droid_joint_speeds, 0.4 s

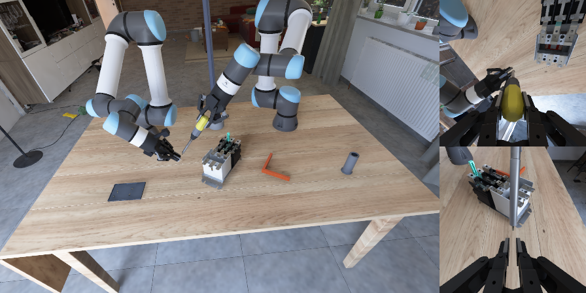R joints -13 -9 137 115 47 71, 420 -199 150, 1 71 -71, 100 0 1, 11. L joints 27 0 105 121 59 -2, 422 -52 321, -2 -57 -82, 54 68 -49, 30. Camera 1102 -23 760, -76 2 -65, 8 100 -6

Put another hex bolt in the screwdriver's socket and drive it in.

[0.00, 0.00, 0.00, 0.00, 0.00, 0.00, 0.87, 0.15, 0.11, -0.37, -0.44, 0.43, 0.48, 1.00]
